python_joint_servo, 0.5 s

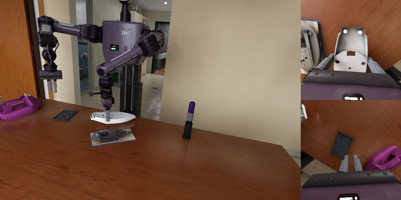R joints 107 65 -122 116 -72 -1 -86, 405 -300 172, 0 0 -100, 70 -71 0, 15. L joints 85 11 -122 103 -59 -12 -52, 346 22 50, 0 1 -100, -79 -61 -1, 103. Torso joints 776. Base. Camera 1186 501 493, -92 -23 -32, -27 96 8
right.servo_j([1.864, 1.136, -2.132, 2.019, -1.255, -0.016, -1.501])
right.gripper.move(0.015)
left.servo_j([1.486, 0.196, -2.121, 1.794, -1.037, -0.211, -0.914])
left.gripper.move(0.103)
torso.move(0.776)
base.move(0.000, 0.000, 0.000)

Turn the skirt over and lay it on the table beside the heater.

right.servo_j([1.871, 1.138, -2.129, 2.023, -1.263, -0.011, -1.499])
left.servo_j([1.466, 0.162, -2.158, 1.750, -1.011, -0.212, -0.926])
left.gripper.move(0.093)
torso.move(0.773)
